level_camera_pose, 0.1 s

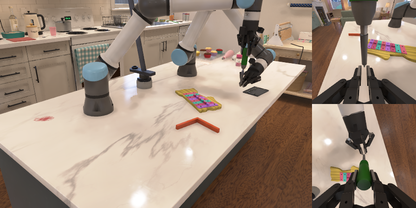R 467 236 1258, -1 100 0, 48 0 -88, 29. L 489 418 1277, -68 43 -60, -66 1 75, 12. Camera 516, 0 39 92, 100 -1 0
R617559565499600500548500412029 L622605569432543440434501575012

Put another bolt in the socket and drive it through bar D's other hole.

R617557564499600499548500412000 L626603573432546443438504578012
